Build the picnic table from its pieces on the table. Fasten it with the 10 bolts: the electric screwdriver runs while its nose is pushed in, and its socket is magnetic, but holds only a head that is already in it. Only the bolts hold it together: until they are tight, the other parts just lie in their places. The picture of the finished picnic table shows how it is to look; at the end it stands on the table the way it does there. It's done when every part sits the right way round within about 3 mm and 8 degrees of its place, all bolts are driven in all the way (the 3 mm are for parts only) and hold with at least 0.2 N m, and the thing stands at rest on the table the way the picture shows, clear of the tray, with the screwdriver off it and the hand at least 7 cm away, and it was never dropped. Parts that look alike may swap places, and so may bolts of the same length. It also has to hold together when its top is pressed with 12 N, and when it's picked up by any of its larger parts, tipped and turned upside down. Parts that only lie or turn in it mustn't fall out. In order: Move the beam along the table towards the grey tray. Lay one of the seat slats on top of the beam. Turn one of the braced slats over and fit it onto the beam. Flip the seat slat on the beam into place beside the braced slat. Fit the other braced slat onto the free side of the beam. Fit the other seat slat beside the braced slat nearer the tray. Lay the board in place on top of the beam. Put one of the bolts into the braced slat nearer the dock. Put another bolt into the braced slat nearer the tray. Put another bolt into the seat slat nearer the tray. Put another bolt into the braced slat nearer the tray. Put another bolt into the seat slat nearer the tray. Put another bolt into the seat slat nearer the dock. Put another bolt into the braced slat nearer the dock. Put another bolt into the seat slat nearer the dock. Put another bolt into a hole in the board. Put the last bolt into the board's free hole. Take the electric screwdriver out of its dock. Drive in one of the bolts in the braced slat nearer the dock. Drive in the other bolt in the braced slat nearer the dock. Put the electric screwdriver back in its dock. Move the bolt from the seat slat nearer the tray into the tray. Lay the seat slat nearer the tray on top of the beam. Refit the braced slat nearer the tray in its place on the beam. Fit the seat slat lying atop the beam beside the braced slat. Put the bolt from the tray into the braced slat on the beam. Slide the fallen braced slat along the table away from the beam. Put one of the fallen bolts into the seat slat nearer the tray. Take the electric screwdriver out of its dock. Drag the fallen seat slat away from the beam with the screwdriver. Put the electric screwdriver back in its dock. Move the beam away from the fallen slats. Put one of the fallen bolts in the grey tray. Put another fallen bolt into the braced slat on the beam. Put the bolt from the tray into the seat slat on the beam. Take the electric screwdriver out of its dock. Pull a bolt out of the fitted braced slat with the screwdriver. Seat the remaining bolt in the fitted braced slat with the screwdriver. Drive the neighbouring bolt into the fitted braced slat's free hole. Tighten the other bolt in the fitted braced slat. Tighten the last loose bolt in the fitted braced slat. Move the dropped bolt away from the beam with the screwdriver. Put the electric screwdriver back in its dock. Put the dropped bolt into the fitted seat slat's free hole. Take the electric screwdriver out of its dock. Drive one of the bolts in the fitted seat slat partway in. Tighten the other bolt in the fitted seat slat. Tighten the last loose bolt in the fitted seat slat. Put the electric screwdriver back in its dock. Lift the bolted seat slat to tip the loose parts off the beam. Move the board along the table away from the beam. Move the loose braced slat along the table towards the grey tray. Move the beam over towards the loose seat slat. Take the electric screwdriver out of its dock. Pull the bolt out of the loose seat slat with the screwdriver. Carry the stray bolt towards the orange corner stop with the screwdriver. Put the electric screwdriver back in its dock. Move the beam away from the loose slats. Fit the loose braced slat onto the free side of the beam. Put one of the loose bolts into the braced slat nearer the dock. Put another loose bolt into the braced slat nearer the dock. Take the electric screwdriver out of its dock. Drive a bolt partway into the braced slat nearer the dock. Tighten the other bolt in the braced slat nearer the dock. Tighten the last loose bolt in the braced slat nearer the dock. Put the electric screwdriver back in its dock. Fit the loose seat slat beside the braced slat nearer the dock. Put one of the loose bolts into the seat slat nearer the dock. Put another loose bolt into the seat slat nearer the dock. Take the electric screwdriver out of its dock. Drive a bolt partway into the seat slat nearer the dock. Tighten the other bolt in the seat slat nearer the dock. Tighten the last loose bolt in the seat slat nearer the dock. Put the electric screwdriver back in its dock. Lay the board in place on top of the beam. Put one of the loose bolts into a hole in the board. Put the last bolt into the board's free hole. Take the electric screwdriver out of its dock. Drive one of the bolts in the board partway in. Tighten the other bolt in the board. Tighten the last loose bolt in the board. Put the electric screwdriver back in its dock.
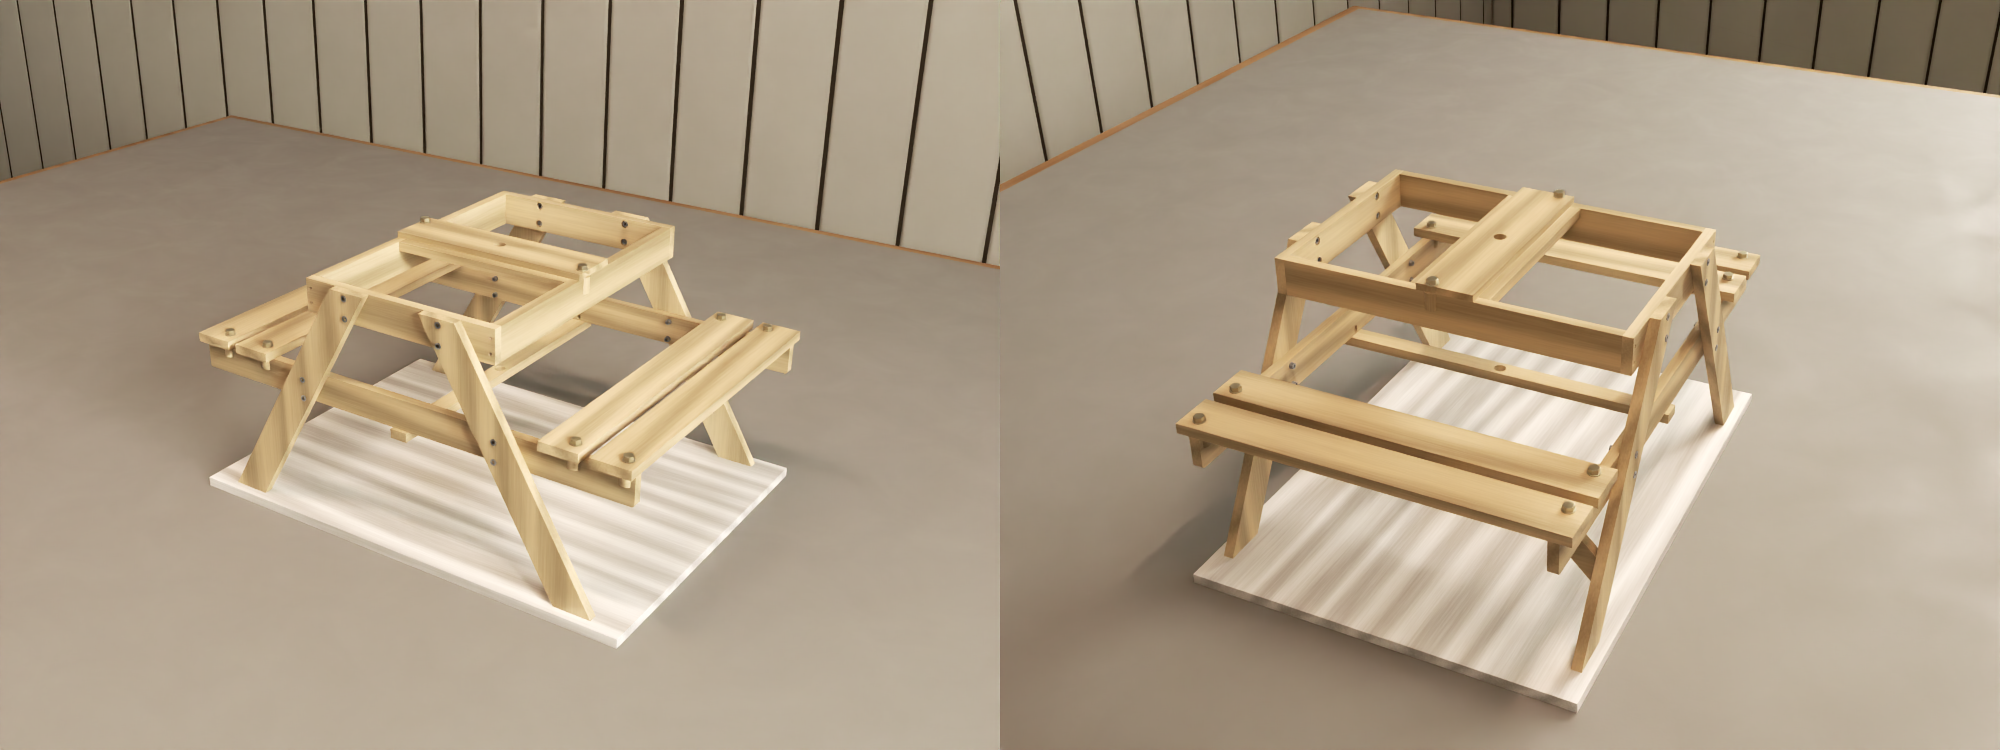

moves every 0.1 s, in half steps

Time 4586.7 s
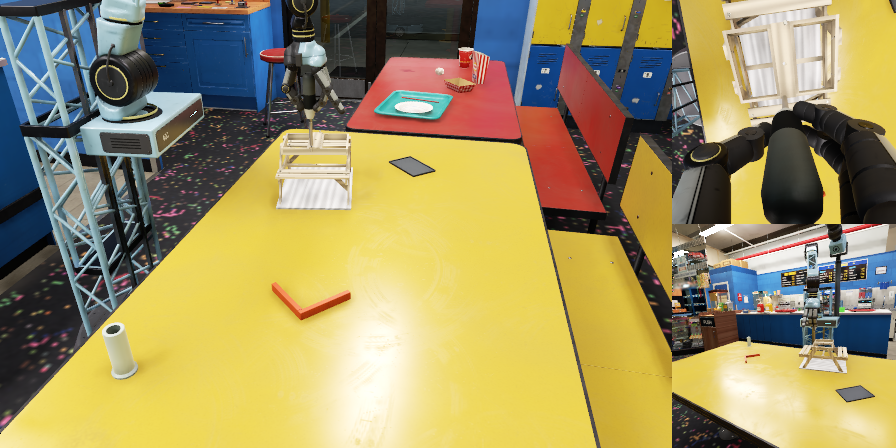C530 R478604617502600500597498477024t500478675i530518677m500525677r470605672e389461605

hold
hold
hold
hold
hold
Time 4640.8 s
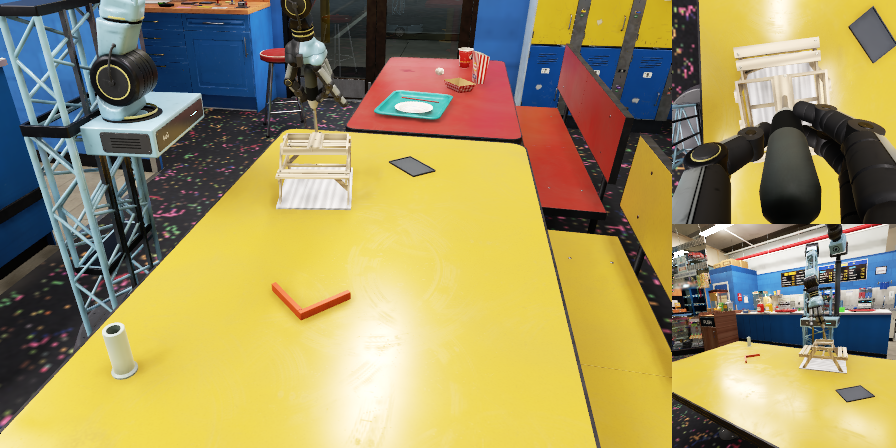C530 R479601628507598520597498477024t500478675i530518677m500525677r470605672e386460606

R495488445469498506500
R497498455474500506500
R498506470482500504500
R498510483489498503500
R498510492495500502500
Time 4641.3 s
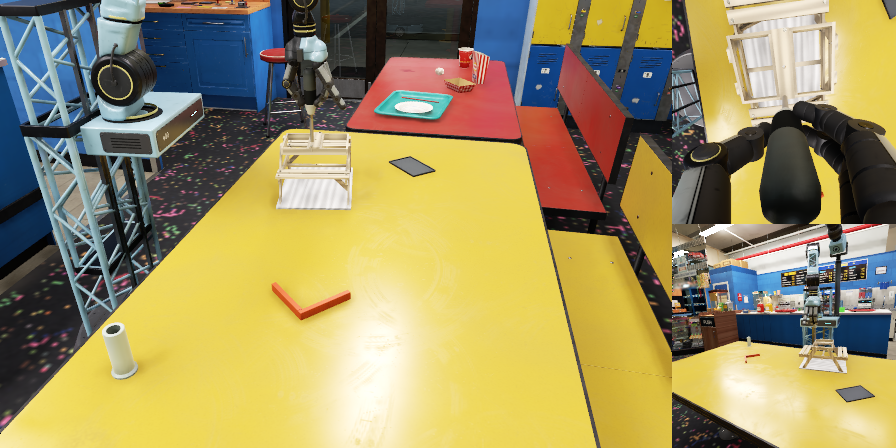C530 R478602617502600501598499479024t500478675i530518677m500525677r470605672e387460608

R499506497
R500502500
hold
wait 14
Rm500479493
hold
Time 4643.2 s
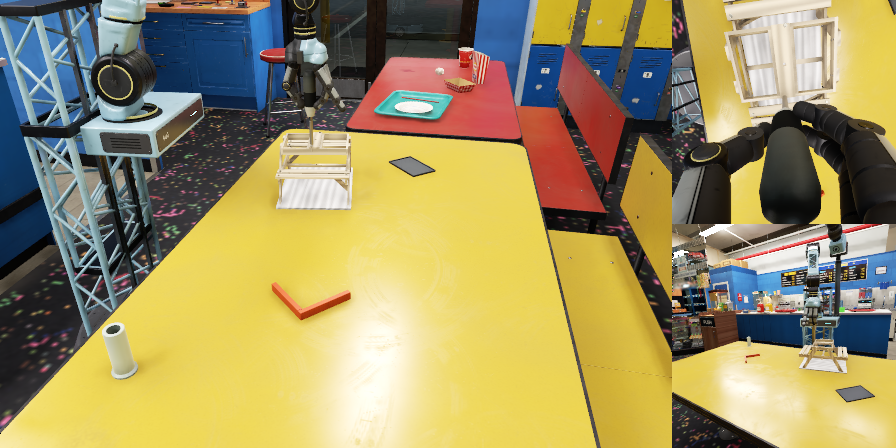C530 R478603617501600500598499478024t500478675i530518677m500525677r470605672e388460608

hold
hold
hold
hold
hold
hold
hold
hold
hold
hold
R498500499
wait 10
Rm500479492
hold
hold
hold
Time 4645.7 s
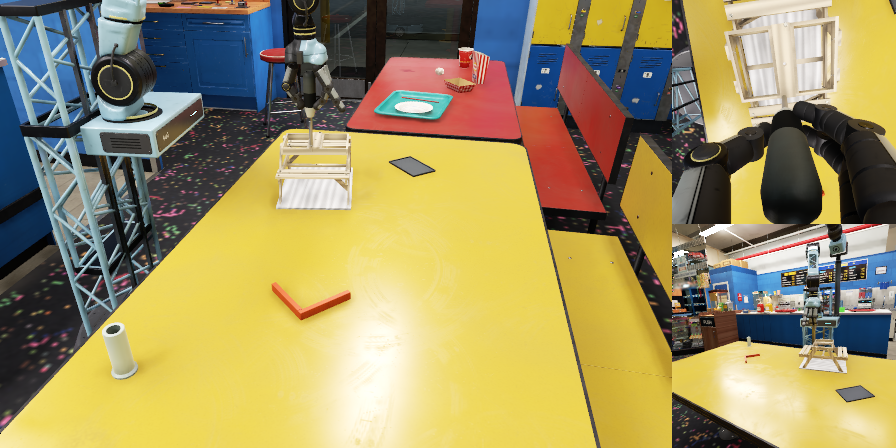C530 R478603617501600500598499478024t500478675i530518677m500525678r470605672e388460608

hold
hold
hold
hold
hold
hold
hold
R501498498
hold
R500498496
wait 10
R499496502
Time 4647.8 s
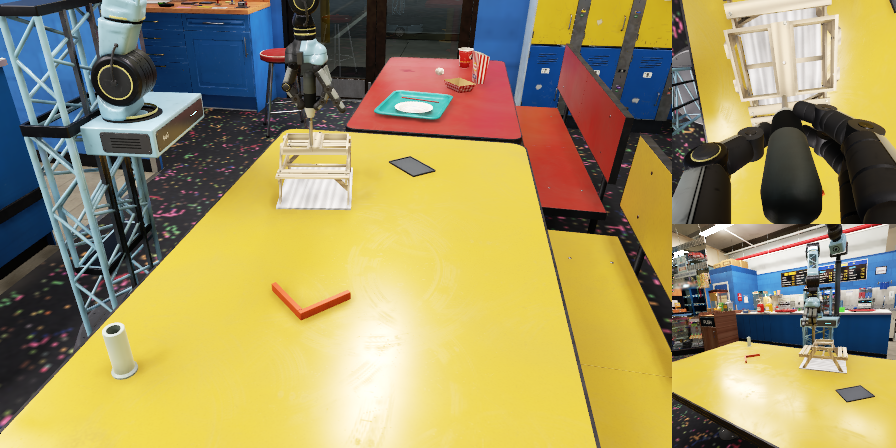C530 R478603616501600500598499478024t500478675i530518677m500525678r470605672e388460608

R500496504
hold
hold
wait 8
R498498499
R498500499
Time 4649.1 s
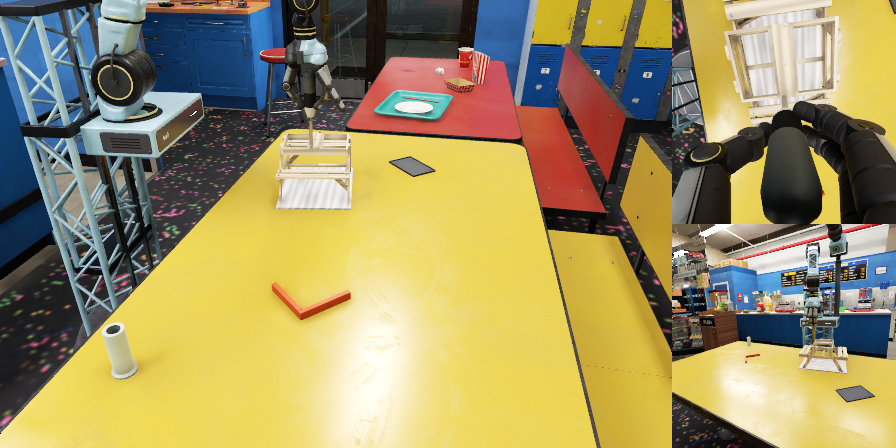C530 R478603617501600500598499478024t500478675i530518677m500525678r470605672e388460608

R498502499
hold
R498500499
R498500499
R498500499500508500500
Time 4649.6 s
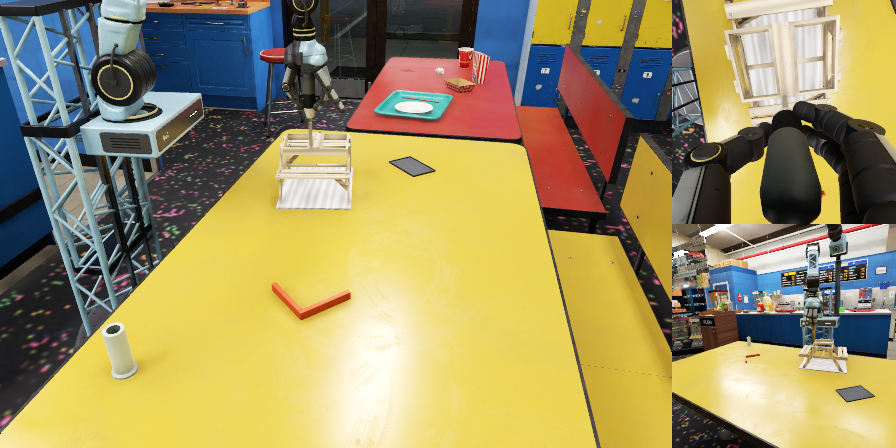C530 R478604617502600500597498477024t500478675i530518677m500525677r470605672e388460608

R498500499500522500500
R497500501500534500500
R496500503500536500500
R496500503500536500500
R497500501500536500500
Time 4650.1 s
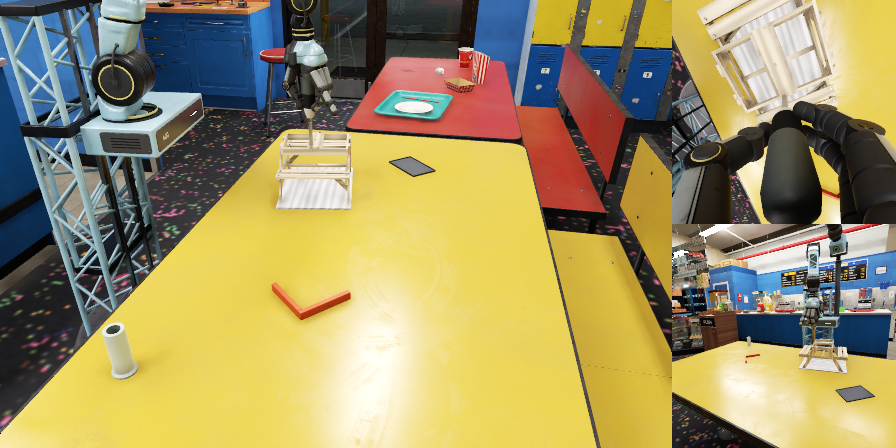C530 R477604617502600500586498449024t500478675i530518677m500525677r470605672e388460609

R499500502500536500500
R498498504500536500500
hold
R501496498500490500500
R504496497500470500500
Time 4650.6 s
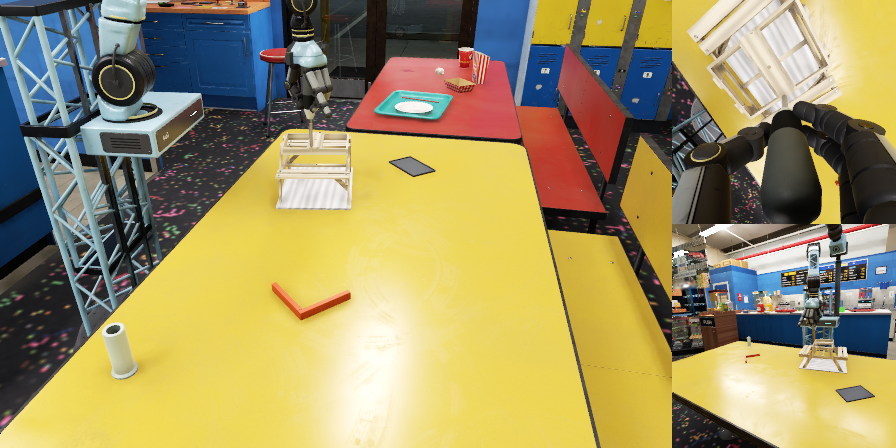C530 R477604617501600499579499439024t500478675i530518677m500525678r470605672e388460609

R504496497500464500500
R503496499500462500500
R503496499500462500500
R503498499500464500500
R501498498500464500500
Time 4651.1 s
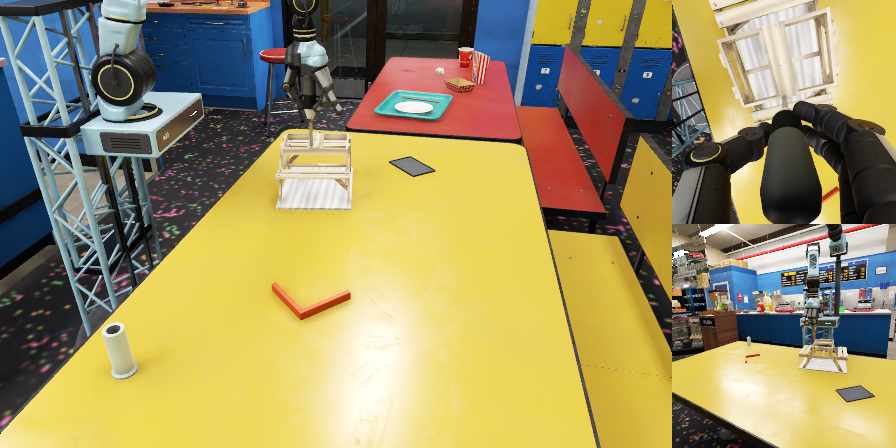C530 R478604617501600500594499466024t500478675i530518677m500525677r470605672e389461608

R502498496500464500500
R504498497500464500500
R503498499500464500500
R501498498500464500500
R503498499500464500500
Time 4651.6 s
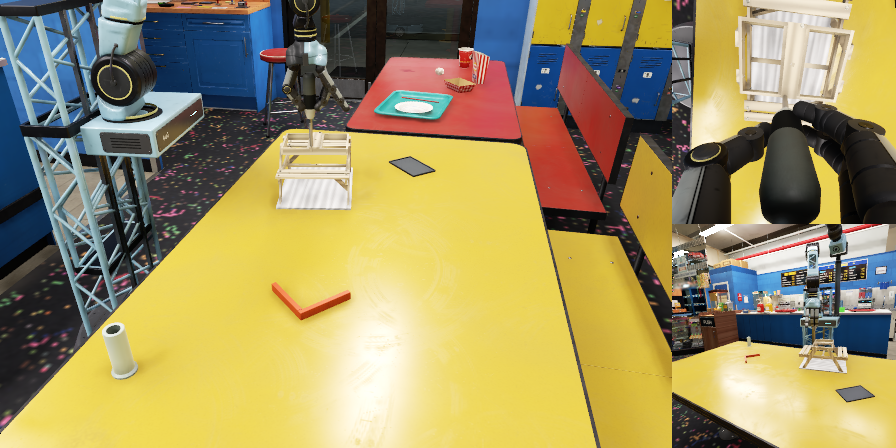C530 R479604617501600500600499504024t500478675i530518677m500525677r470605672e389461607

R503498499500464500500
R503498499500464500500
R503498499500464500500
hold
R498498499500510500500
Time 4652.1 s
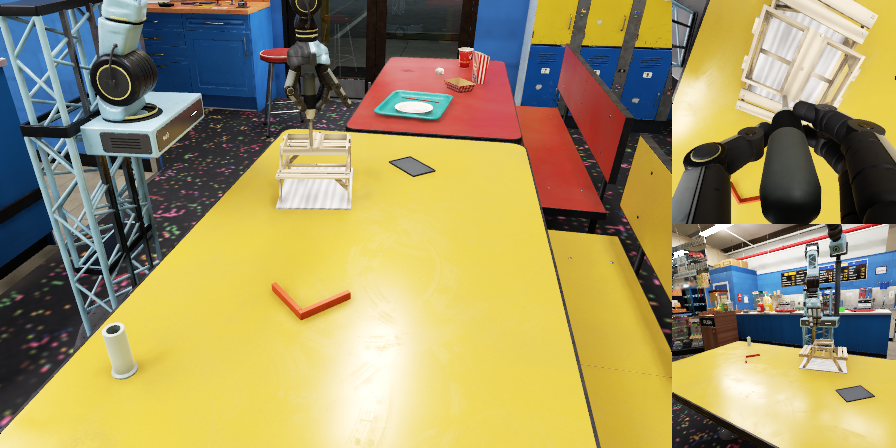C530 R479604617501600500595499530024t500478675i530518677m500525677r470605672e390461606

R496498498500530500500
R496498500500536500500
R497498501500538500500
R497498501500538500500
R496498500500536500500
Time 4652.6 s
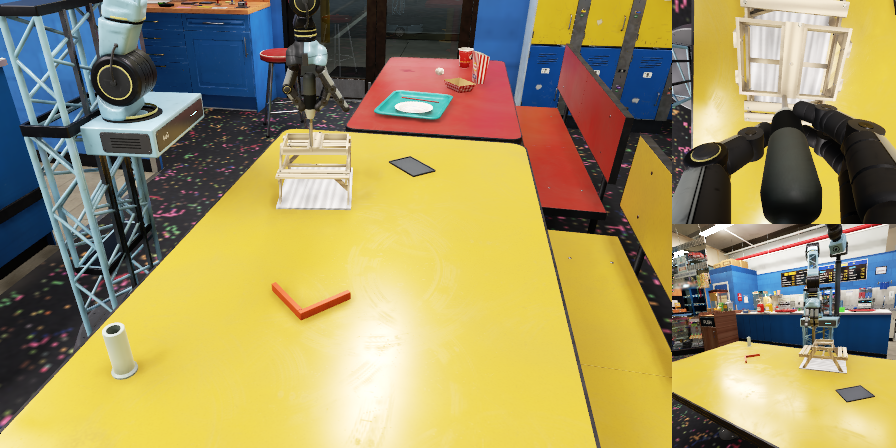C530 R479604616502600500600498494024t500478675i530518677m500525677r470605672e389461607

R495498502500536500500
R497498501500528500500
hold
hold
R498498499500500500500
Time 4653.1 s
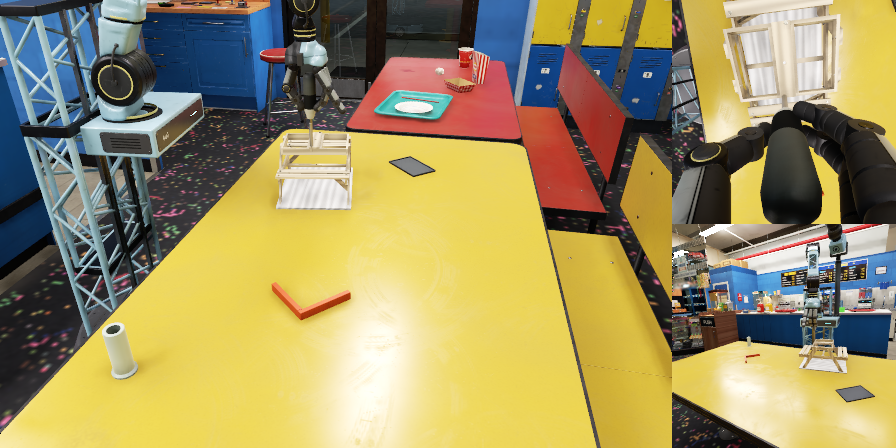C530 R478604617502600499598498479024t500478675i530518677m500525677r470605672e389461608

hold
R500498500i500482493
hold
hold
hold
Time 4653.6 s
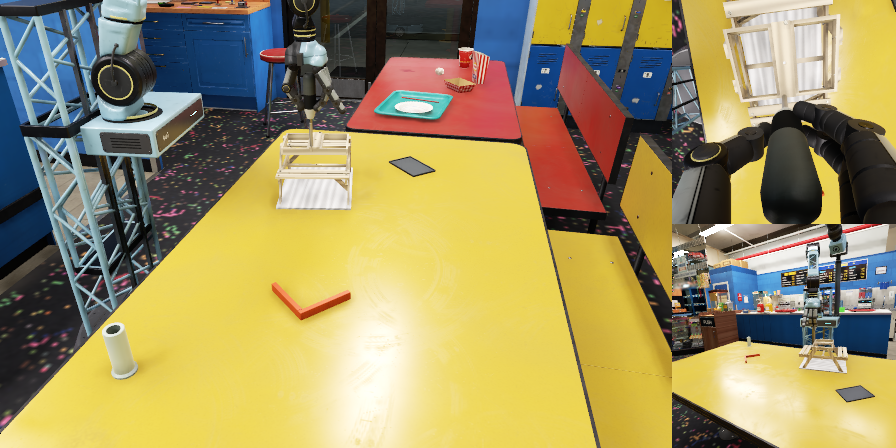C530 R478604617502600499598498479024t500478675i530518677m500525678r470605672e389461608

hold
hold
hold
hold
hold
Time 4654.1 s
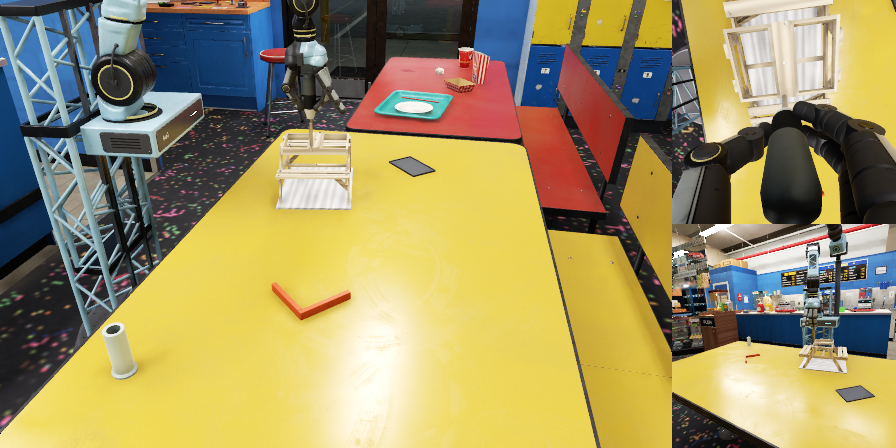C530 R478604617502600499598498479024t500478675i530518677m500525678r470605672e389461608

hold
hold
hold
R500500500
R500502500
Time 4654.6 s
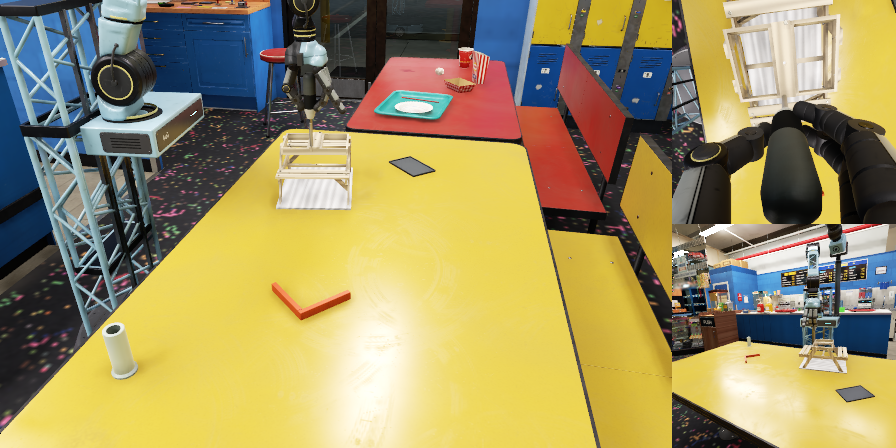C530 R478604617502600499598498479024t500478675i530518677m500525677r470605672e389461608

R498506499
hold
R500506500
R500506500
hold
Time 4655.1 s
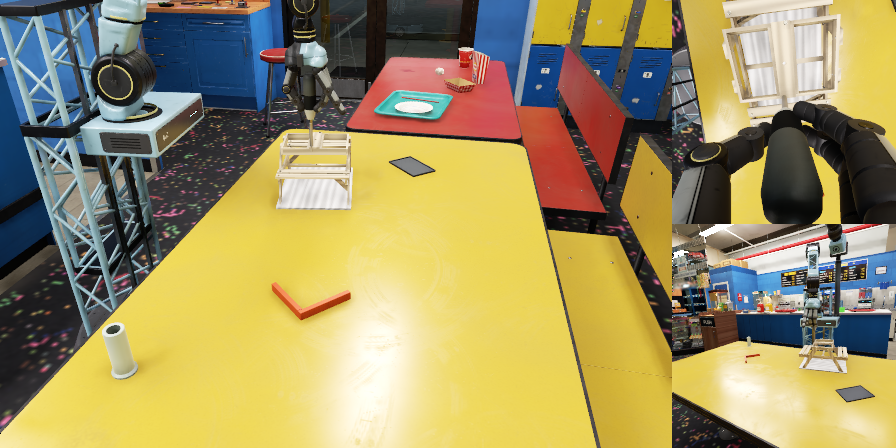C530 R478605617502600500598498479024t500478675i530518677m500525677r470605672e389461608

R498506499
hold
R500508500
hold
hold
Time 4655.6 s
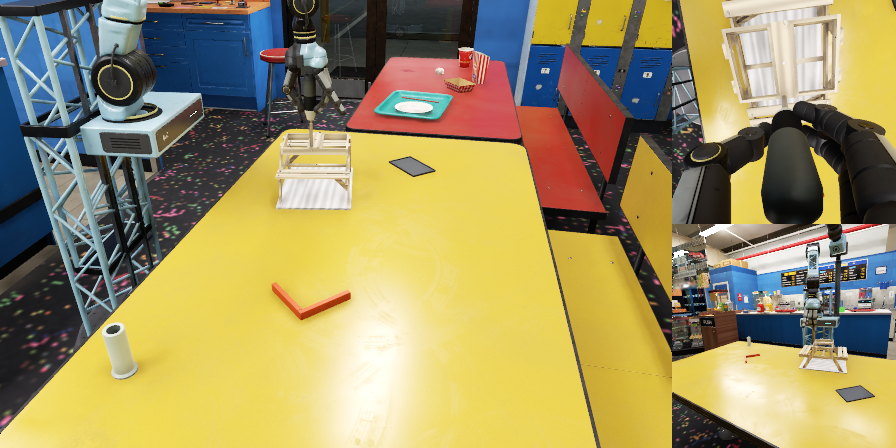C530 R478605617502600500598498479024t500478675i530519677m500525677r470605672e390461608

R498506499
hold
R498508499
hold
hold
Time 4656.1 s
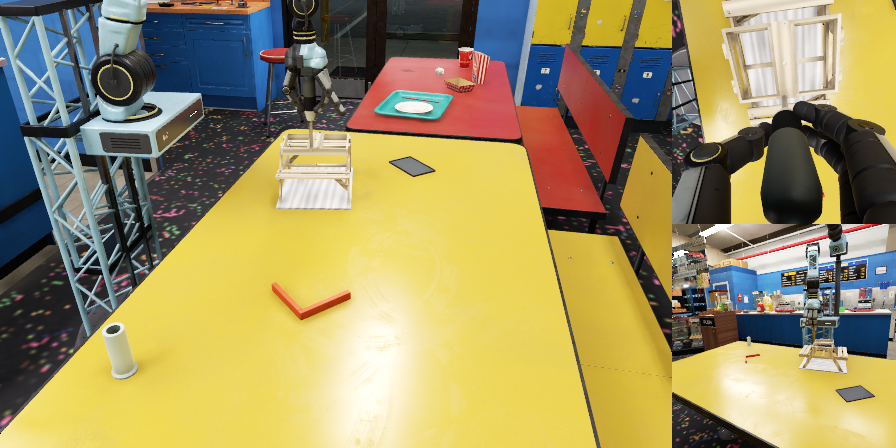C530 R478606617502600500598498479024t500478675i530518677m500525677r470605672e390461608

hold
R500508500
hold
hold
hold
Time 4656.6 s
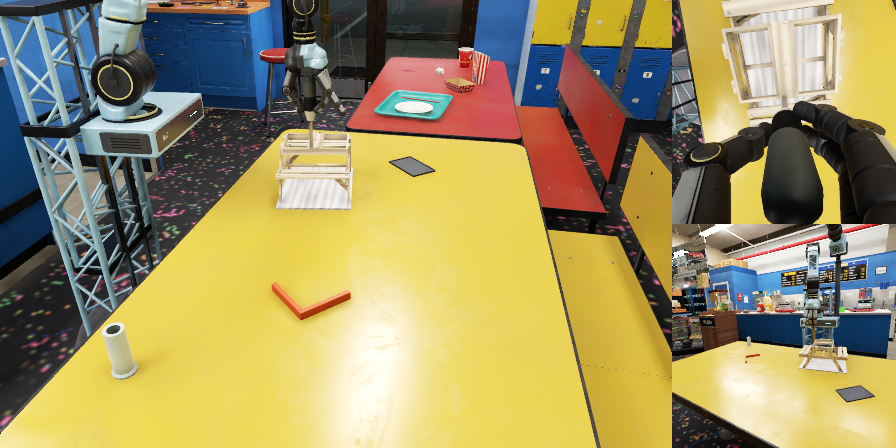C530 R478606617502600500598498479024t500478675i530518677m500525677r470605672e390461608

hold
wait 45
R498504499
R498498499502500501500
R495498488510500498500
R495504472521500495500
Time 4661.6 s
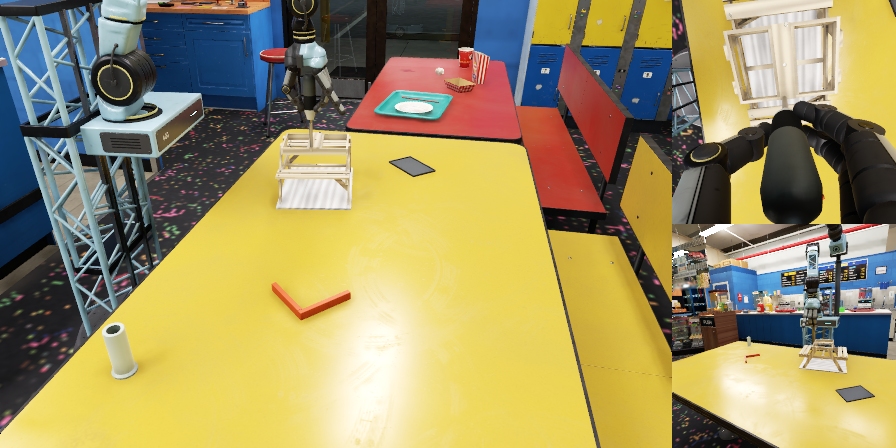C530 R478605616502600503598498479024t500478675i530519677m500525677r470605672e389461607

R492510460530500495500
R490514456535500494500
R490518456535502494500
R491520454535502494500
R493514467528500495500
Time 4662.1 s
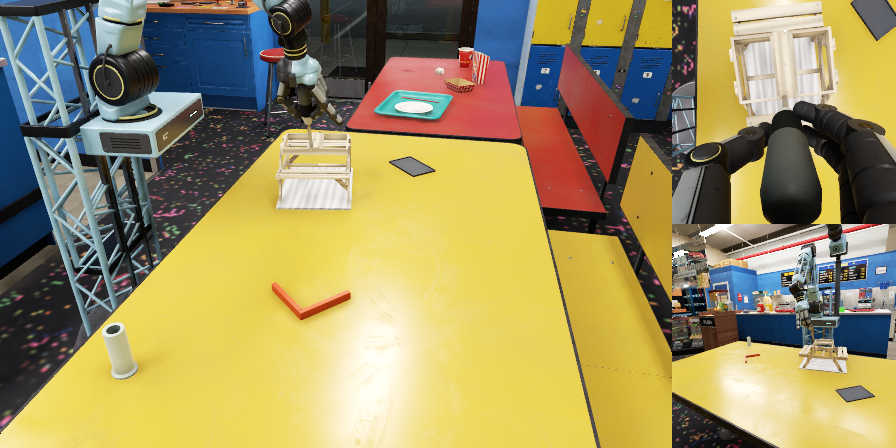C530 R476608606508594533598499478024t500478675i530519677m500525677r470605672e389461597

R497502485
R499490502500500500500
R502480510493500501500
R502480505493502501500
R501488503
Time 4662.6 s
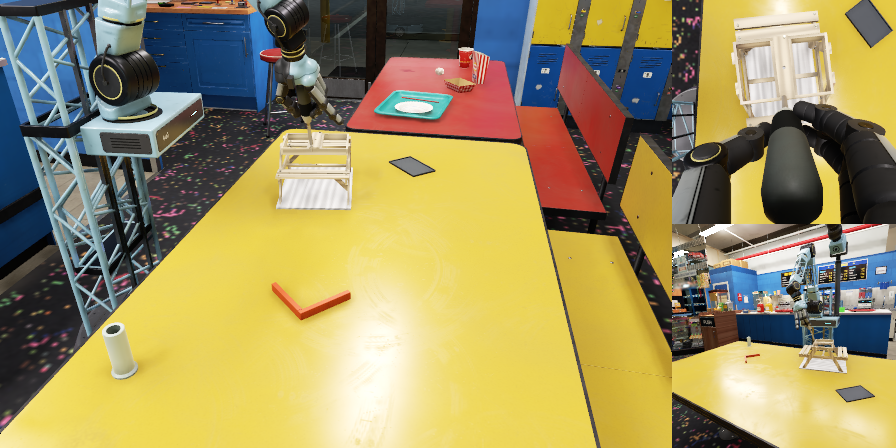C530 R476605605510593535597498478024t500478675i530519677m500525677r470605672e387461597

R502496501499500502500
hold
hold
R498498499
hold
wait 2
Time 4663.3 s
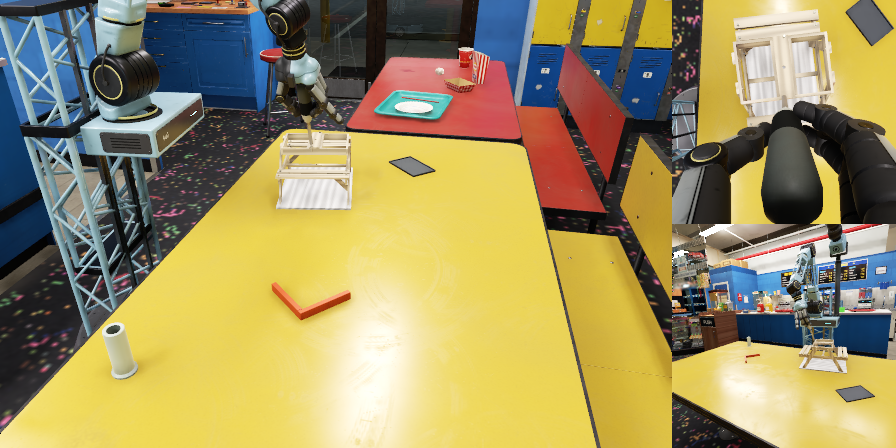C530 R476605605509594534597499478024t500478675i530519677m500525677r470605672e388461597

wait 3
R500492496498500499500
R500484491496500500500
R500472482492500502500
R501462473487500502500
R501454460482500504500i500481492
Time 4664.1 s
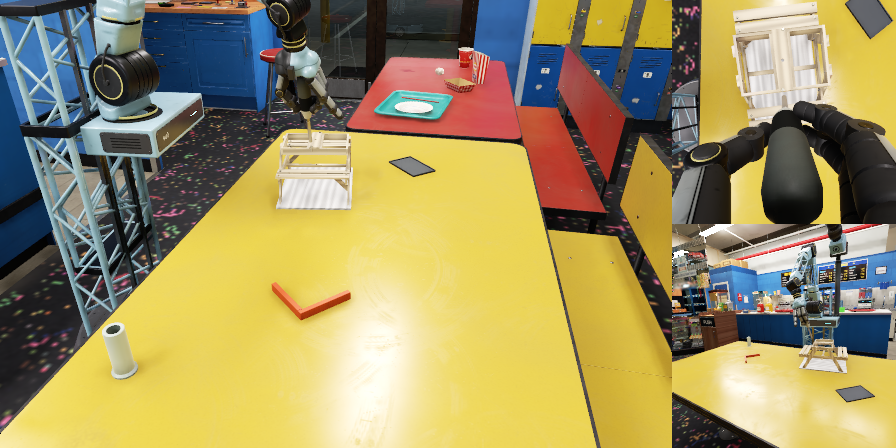C530 R476600601508595529597498478024t500478675i530519677m500525677r470605672e384460599

R501448451478500504500
R501448448475500505500
R500448450474500506500
R499458454477500506500
R501472460482500504500
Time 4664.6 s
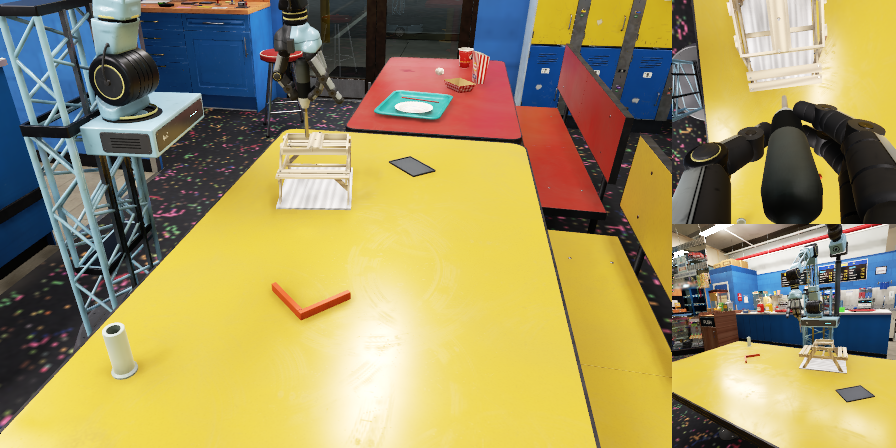C530 R476588589504599509598498478024t500478675i530519677m500525677r470605672e377458602

R502486471487500502500
R500496482490500502500
R501504494
R500506500
hold
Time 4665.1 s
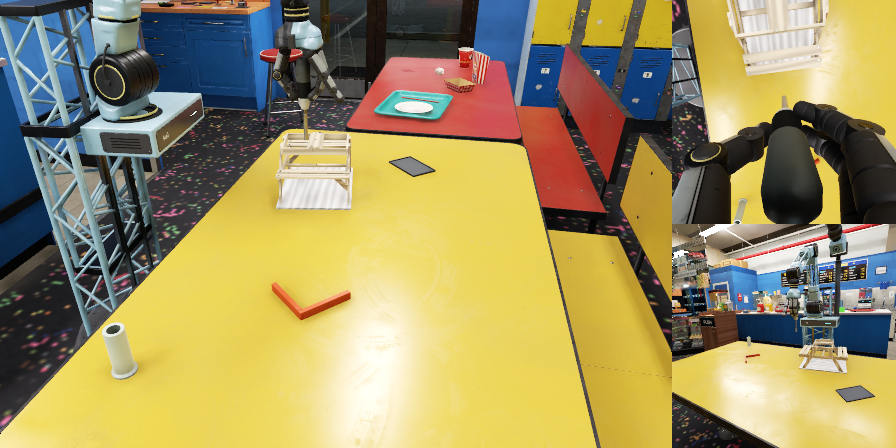C530 R476587583503600500598497478024t500478675i530519677m500525677r470605672e377458602

hold
hold
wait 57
R499498497
R495500488500502500500
R487500477500504500500
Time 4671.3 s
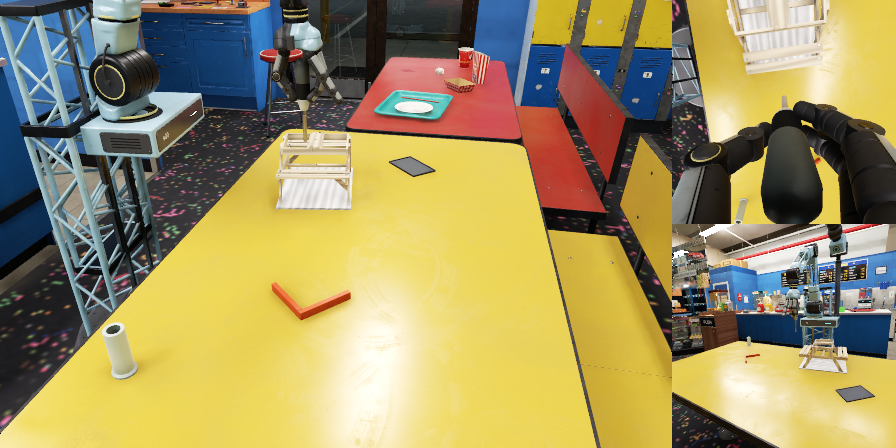C530 R475588582503600500597498477024t500478675i530519677m500525677r470605672e377458602

R475504457500508500500
R465508438500514500500
R457512420500518500500
R450512412500518500500
R446512410500520500500
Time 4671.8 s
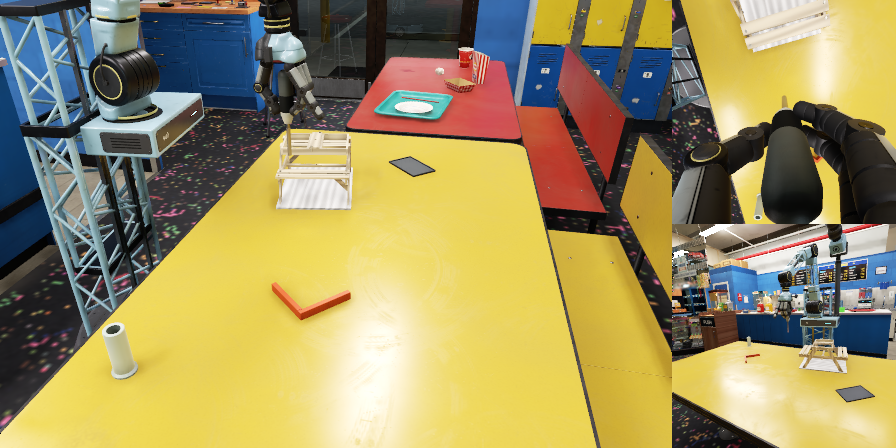C530 R466590565503600500594498465024t500478675i530519677m500525677r470605672e374458600

R449510409500520500500
R451510410500520500500
R451510410500518500500
R451512410499520502500
R452514408499520502500
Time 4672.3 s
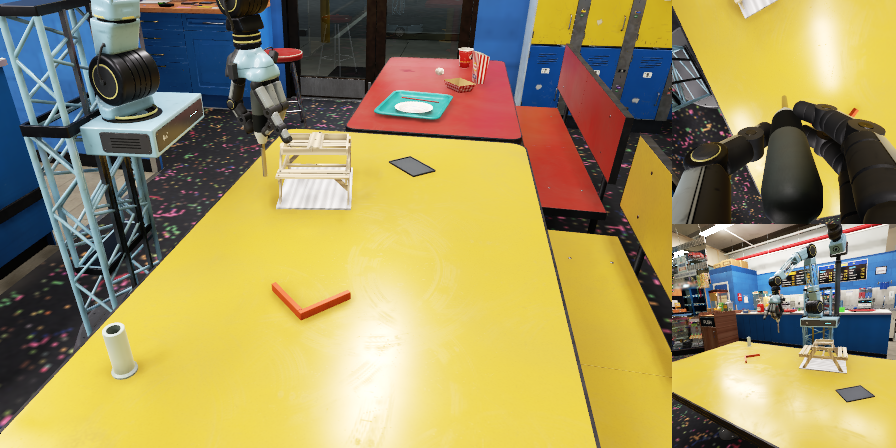C530 R451594538502600500585498447024t500478675i530519677m500525677r470605672e374458596

R452514411499520502500
R450514412498518499500
R450514412498518499500
R450512412499520502500
R450512412499520502500
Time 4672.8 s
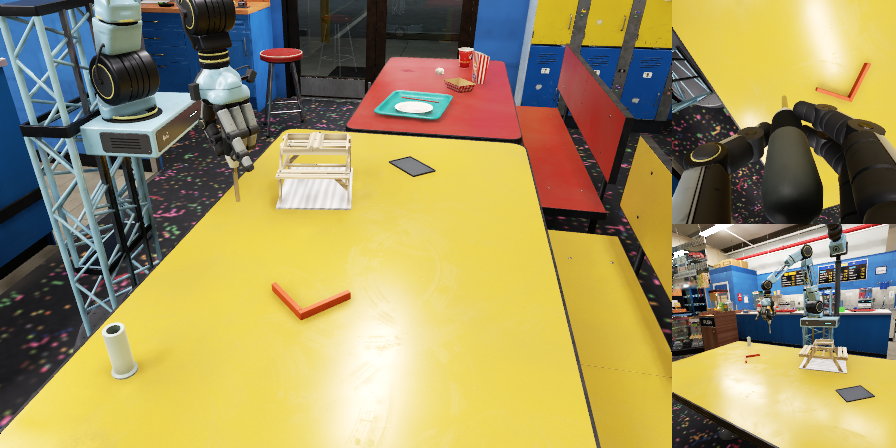C530 R438599514502600500573499432024t500478675i530519677m500525677r470605672e379460587

R448512411498520499500
R446512410498520499500
R447512408500520500500
R449514409499518502500
R451512410497518501500
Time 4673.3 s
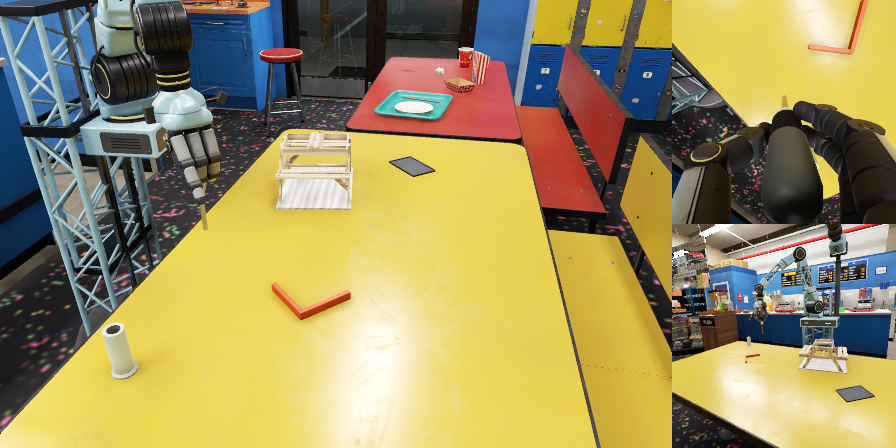C530 R424603489502600500560499420024t500478675i530519677m500525677r470605672e384464575

R450510412498520499500
R447512413498520499500
R449512414498520499500
R450512416499520502500
R450512416499518502500
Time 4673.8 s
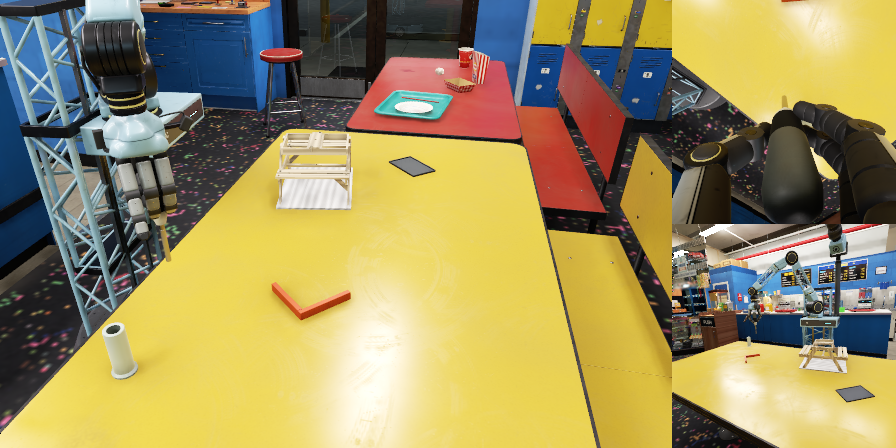C530 R410607465501600500544499410024t500478675i530518677m500525677r470605672e389470560

R450514412498518499500
R449512409498520499500
R448510411498520499500
R453512414498518499500
R456514422500516500500
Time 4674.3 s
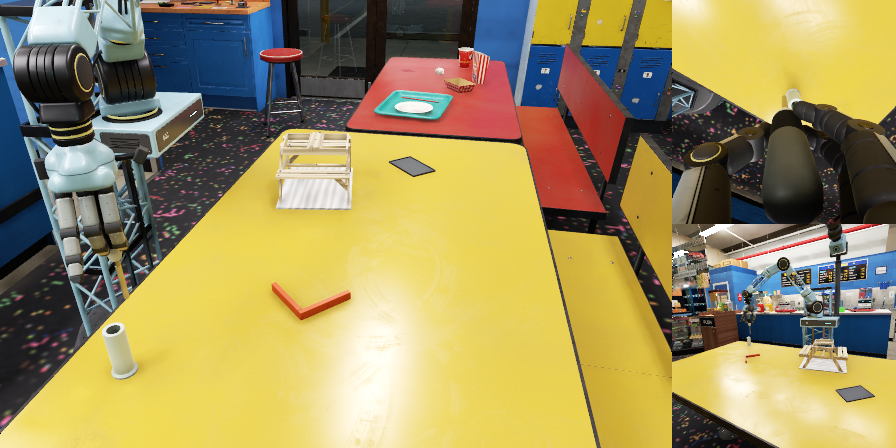C530 R396611441502600499527499404024t500478675i530518677m500525677r470605672e390480542

R469516440497512501500
R480516462497508501500
R492512482
R497510494498502499500
R500504500
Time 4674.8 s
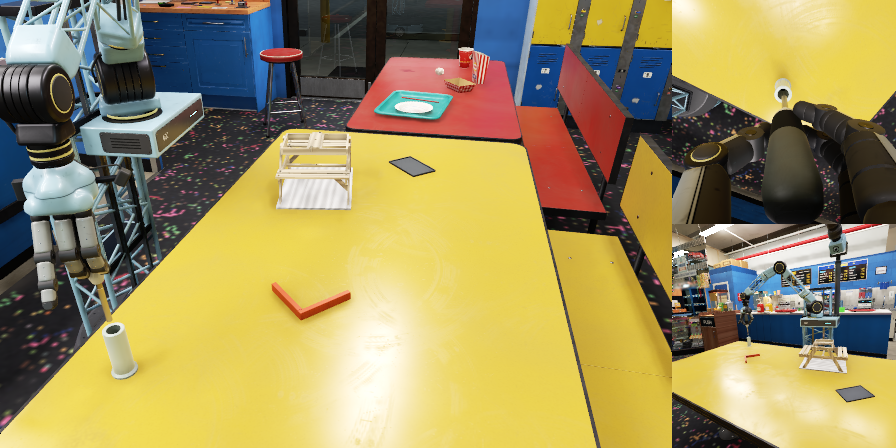C530 R393615433502600499522498402024t500478675i530518677m500525677r470605672e390486533

hold
hold
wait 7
R500498500
R500502500
R499506502
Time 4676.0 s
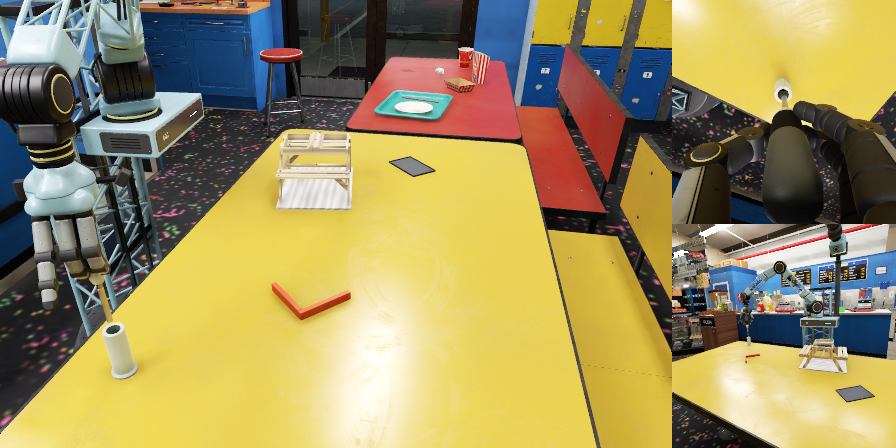C530 R393615433502600498522498403024t500478675i530518677m500525677r470605672e390486534

R499516502
R498526504
R500538504
R500550504
R499560502
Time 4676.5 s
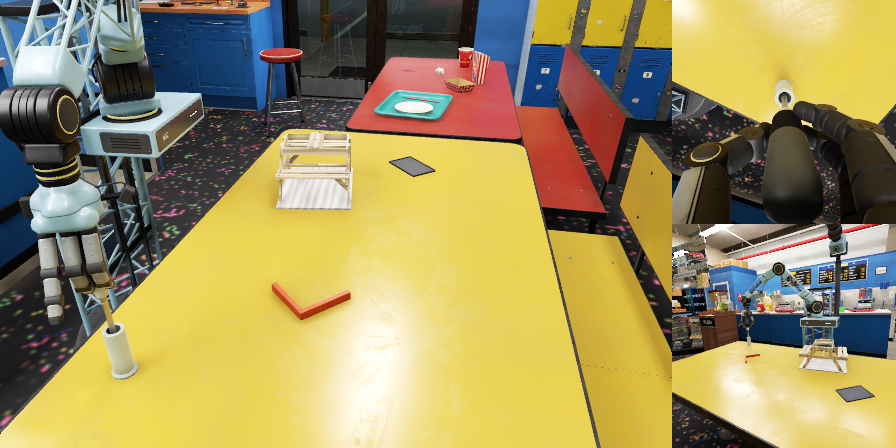C530 R393625434502600499522498402024t500478675i530518677m500525677r470605672e391490530

R498564499
R500562500
R500552500
R500538500
R500524500
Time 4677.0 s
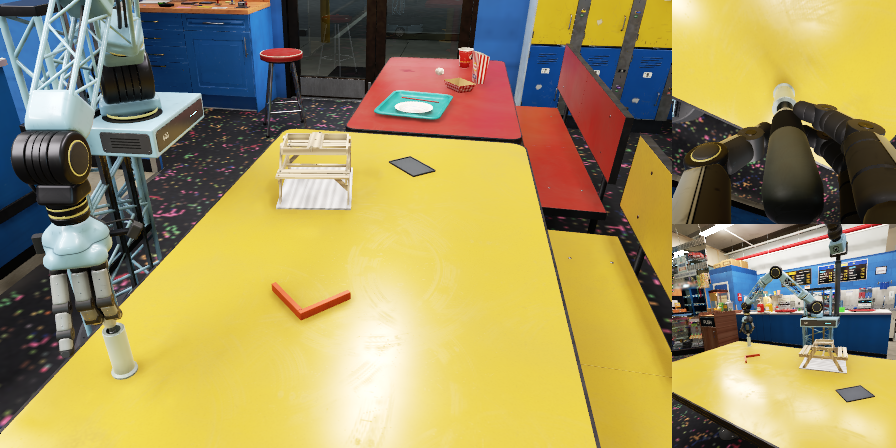C530 R392640434502600499522498402023t500478675i530518677m500525677r470605672e393497523

R502512501
R502504501
R499500502
hold
hold
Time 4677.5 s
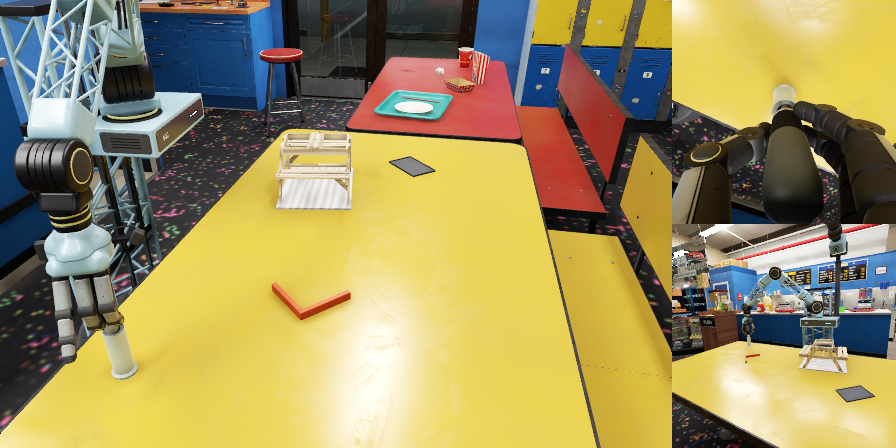C530 R392643434502600498522498402023t500478675i530518677m500525677r470605672e393498522

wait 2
R502498501
R502502501
R500504500
R499504502
R499502502
